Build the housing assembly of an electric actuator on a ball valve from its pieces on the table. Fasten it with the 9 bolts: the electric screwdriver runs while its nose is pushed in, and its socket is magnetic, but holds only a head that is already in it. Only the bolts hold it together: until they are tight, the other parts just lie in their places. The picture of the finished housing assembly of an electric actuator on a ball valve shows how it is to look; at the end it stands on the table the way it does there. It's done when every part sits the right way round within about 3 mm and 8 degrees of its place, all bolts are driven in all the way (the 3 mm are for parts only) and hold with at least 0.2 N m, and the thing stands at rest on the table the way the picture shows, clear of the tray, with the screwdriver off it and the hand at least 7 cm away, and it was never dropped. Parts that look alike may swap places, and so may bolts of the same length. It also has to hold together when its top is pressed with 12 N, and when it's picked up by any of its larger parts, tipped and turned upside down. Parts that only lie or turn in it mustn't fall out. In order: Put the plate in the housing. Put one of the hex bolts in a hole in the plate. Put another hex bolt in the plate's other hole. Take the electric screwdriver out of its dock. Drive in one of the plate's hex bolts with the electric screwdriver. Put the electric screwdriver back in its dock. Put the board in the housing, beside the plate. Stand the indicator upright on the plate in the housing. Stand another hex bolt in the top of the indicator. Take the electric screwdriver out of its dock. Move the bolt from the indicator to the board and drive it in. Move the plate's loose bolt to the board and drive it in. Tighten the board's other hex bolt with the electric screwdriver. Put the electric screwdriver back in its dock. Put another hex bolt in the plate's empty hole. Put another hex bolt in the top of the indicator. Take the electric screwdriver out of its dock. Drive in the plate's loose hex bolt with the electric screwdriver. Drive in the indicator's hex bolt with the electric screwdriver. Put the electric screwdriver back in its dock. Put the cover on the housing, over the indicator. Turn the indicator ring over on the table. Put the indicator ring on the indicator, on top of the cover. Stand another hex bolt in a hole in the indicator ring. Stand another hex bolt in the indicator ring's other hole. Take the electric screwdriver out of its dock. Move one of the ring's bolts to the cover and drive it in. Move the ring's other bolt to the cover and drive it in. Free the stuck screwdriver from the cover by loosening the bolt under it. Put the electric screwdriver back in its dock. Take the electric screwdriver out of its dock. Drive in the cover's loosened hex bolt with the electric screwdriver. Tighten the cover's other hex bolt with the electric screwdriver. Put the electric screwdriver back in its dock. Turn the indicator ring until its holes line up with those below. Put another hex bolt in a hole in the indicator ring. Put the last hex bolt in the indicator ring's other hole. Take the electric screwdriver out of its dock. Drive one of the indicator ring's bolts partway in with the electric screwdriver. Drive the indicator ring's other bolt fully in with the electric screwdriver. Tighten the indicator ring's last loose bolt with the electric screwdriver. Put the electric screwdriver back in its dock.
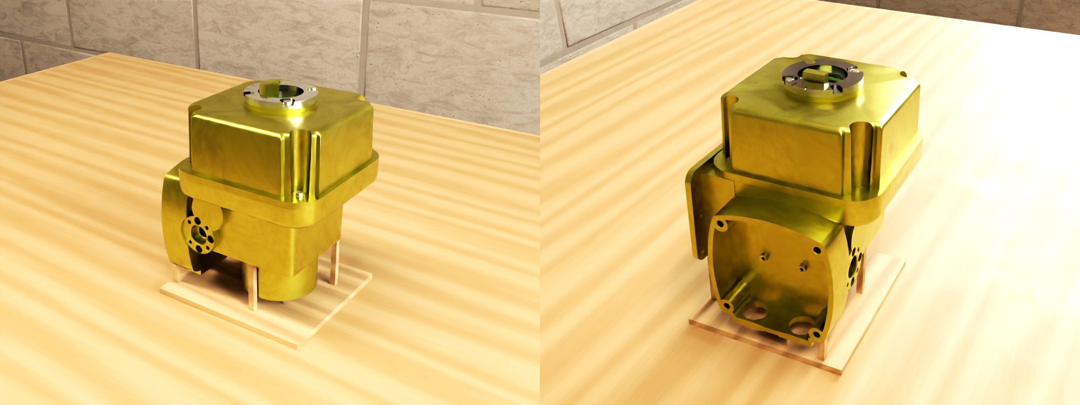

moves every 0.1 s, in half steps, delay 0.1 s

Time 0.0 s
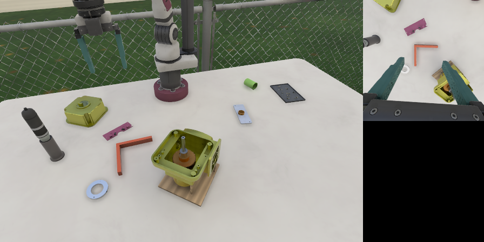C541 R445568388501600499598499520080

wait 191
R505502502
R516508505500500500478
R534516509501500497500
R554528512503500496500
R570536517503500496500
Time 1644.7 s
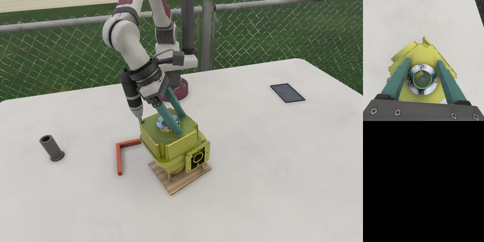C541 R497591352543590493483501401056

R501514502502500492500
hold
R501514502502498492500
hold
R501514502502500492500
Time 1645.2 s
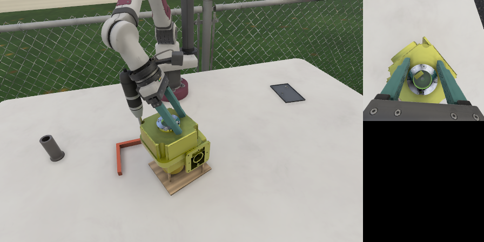C541 R497591352544589493483501401056

hold
hold
hold
hold
hold
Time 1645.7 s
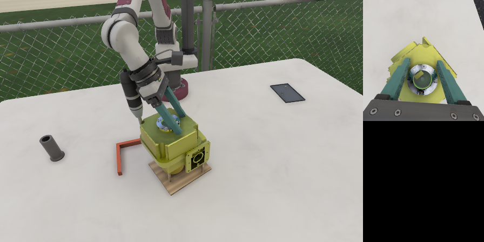C541 R497591352545589493483500401056

hold
hold
hold
hold
hold
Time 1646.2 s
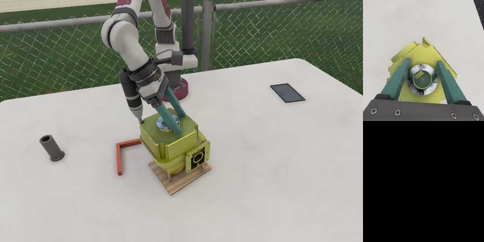C541 R497591352545589493483500401056

R500512500504500491500
R503512501503500489500
hold
R503512501501498490500
hold
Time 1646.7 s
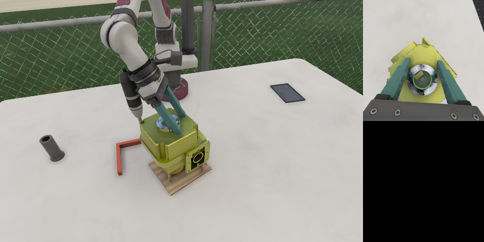C541 R497591351545589492483500402056

R503512501503498489500
hold
R503512501
hold
hold
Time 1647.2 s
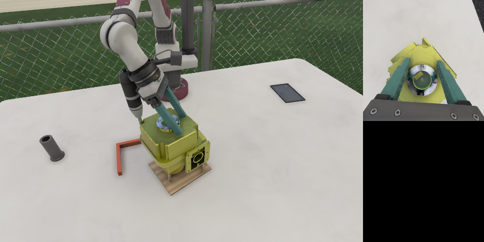C541 R497591351546589493483501402056

hold
hold
hold
hold
hold
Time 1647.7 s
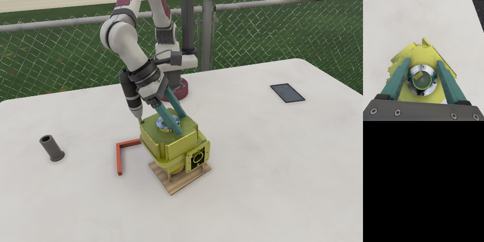C541 R497591351546589493483501402056

R503512501502498487500
hold
R503512501501498486500
hold
hold
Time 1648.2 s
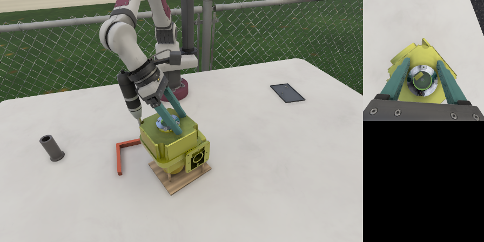C541 R497590351547588491482500402056

hold
hold
hold
hold
hold
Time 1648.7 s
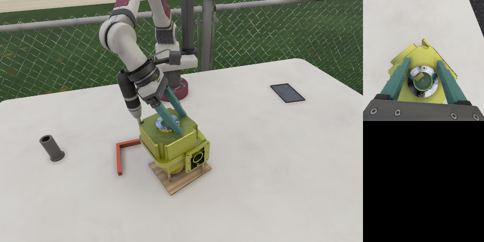C541 R497591351548587492482501402056

hold
hold
hold
hold
hold
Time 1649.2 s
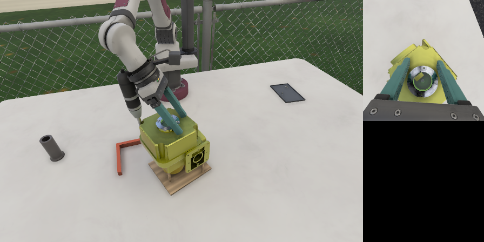C541 R497591351548587492482500402056

hold
hold
hold
R501512502503498489500
hold
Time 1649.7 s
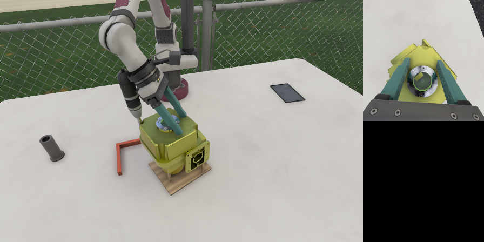C541 R497591351548587492482500402056

hold
hold
hold
hold
hold
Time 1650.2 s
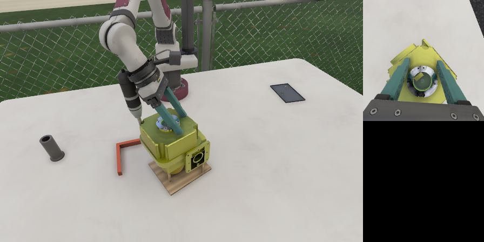C541 R497591351548587492482500402056

hold
hold
hold
hold
hold
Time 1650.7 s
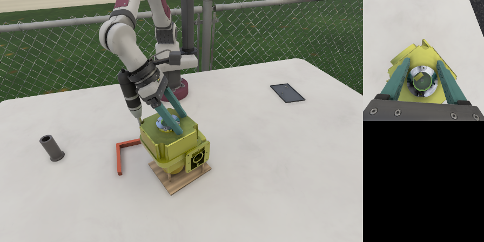C541 R497591351548587492482500402056

hold
hold
hold
hold
hold
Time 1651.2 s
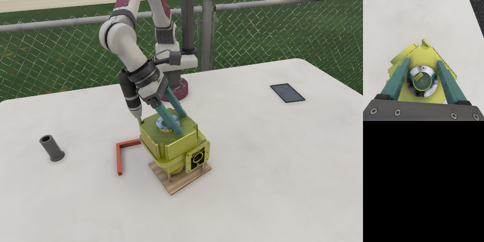C541 R497591351548587492482500402056

hold
hold
hold
hold
hold
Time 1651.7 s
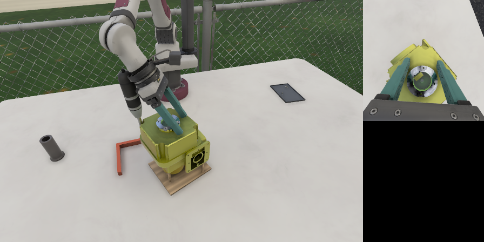C541 R497591351548587492483500402056

hold
hold
hold
hold
hold
